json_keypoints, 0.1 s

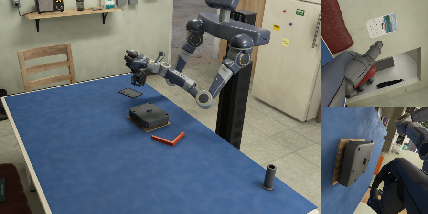R 521 -185 912, 74 48 -48, -57 82 -7, 0, tips 18 39 106, 19 52 108, 7 45 62, -10 43 56, -22 42 51. L 572 -190 1130, 33 -85 41, -94 -33 7, 0, tips 69 -94 79, 21 -47 90, 5 -36 80, -11 -30 66, -27 -39 73. Base. Camera 1361 1496 1728, -46 -76 -45, -86 51 2
{"right": {"points": [432.5, -242.6, 969.5, 526.8, -193.6, 912.7, 515.3, -177.2, 911.4], "thumb": [18.0, 39.1, 106.3], "index": [19.3, 51.8, 108.2], "middle": [7.0, 44.9, 62.5], "ring": [-9.9, 42.7, 56.1], "little": [-22.0, 42.0, 50.9]}, "left": {"points": [532.0, -87.8, 1080.5, 562.2, -193.1, 1130.6, 581.0, -186.5, 1129.1], "thumb": [68.6, -93.8, 79.0], "index": [21.5, -46.7, 89.8], "middle": [5.2, -35.8, 79.9], "ring": [-10.8, -30.1, 66.3], "little": [-27.5, -39.2, 72.7]}, "base": [0.0, 0.0, 0.000]}

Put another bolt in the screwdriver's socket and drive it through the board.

{"right": {"points": [432.4, -242.5, 970.0, 526.5, -193.4, 913.1, 515.1, -177.1, 911.8], "thumb": [21.7, 59.2, 93.2], "index": [24.2, 31.0, 89.2], "middle": [6.9, 45.0, 62.8], "ring": [-10.1, 43.0, 56.6], "little": [-21.6, 42.0, 50.8]}, "left": {"points": [531.7, -90.6, 1081.4, 562.0, -195.7, 1131.7, 581.0, -189.0, 1130.2], "thumb": [64.8, -95.2, 79.6], "index": [21.5, -45.0, 85.1], "middle": [5.2, -37.0, 73.7], "ring": [-11.2, -31.6, 61.9], "little": [-27.5, -39.4, 70.4]}, "base": [-0.2, 0.2, 0.000]}
